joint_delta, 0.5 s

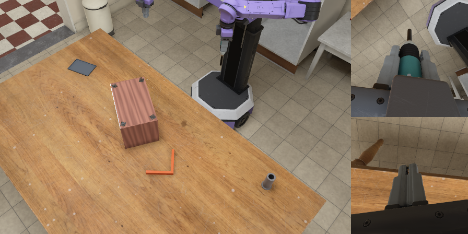R joints 144 68 28 116 -52 -88 42, 441 -341 982, 0 0 -100, -34 94 0, 3. L joints 144 59 51 116 -29 -107 39, 429 252 1114, 0 0 -100, -68 -73 0, 31. Torso joints 778. Base. Camera 1374 949 2122, -39 -43 -81, -74 67 0

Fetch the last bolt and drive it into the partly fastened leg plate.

R498497501498499502499503 L499498500497501500499469 B560500500
